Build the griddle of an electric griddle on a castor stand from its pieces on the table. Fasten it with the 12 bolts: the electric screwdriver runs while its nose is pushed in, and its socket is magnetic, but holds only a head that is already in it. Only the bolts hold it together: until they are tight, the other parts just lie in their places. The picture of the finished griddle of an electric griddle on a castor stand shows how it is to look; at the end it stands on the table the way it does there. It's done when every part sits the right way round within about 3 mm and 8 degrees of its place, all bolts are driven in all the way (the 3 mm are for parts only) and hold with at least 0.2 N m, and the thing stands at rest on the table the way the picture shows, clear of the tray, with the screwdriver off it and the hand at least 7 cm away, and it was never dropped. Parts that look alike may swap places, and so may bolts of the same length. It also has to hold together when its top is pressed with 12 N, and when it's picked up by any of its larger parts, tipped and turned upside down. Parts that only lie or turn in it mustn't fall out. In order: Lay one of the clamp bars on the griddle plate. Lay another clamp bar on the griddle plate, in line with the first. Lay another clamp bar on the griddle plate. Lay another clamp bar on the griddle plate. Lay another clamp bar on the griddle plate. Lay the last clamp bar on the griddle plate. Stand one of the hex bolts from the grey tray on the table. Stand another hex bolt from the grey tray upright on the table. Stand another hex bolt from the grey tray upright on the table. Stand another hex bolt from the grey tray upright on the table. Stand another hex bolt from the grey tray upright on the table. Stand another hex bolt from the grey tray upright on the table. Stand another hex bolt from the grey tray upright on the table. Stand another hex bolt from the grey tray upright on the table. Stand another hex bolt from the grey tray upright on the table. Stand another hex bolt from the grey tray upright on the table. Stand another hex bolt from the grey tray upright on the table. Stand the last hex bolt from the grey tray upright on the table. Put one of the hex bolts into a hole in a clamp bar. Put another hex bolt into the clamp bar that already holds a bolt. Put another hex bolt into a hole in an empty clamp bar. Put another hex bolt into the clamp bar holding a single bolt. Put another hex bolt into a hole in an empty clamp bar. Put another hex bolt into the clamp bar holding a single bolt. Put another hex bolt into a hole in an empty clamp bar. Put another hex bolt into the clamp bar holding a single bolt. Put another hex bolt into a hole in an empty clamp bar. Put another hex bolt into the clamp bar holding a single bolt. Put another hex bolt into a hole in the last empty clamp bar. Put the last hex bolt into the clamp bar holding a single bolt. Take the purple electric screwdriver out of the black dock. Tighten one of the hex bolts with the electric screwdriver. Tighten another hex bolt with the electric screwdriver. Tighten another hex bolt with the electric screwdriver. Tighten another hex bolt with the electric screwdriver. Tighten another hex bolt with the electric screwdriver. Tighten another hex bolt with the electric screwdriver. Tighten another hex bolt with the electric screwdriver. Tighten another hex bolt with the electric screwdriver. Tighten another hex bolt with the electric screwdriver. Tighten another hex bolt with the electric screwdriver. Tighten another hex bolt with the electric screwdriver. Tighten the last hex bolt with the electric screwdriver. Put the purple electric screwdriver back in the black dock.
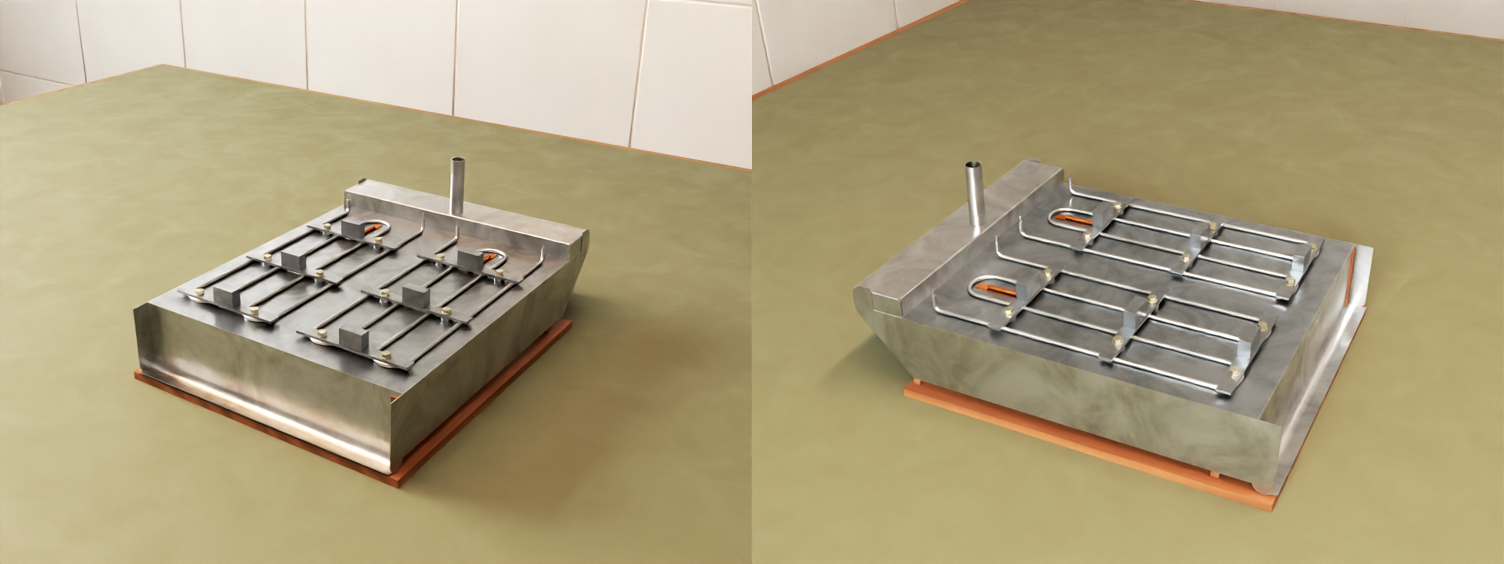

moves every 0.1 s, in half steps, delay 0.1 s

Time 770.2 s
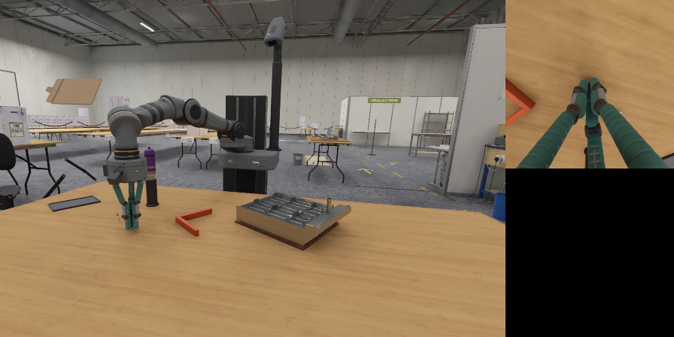C511 R412579420501600499434500425006e440495471

hold
hold
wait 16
R500496500
R500490500
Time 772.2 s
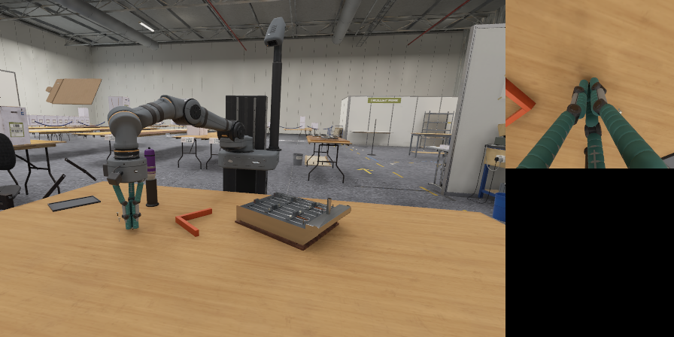C511 R412578420501600499434500425006e440494471

R499480502
R499472502
R500462500
R500452500
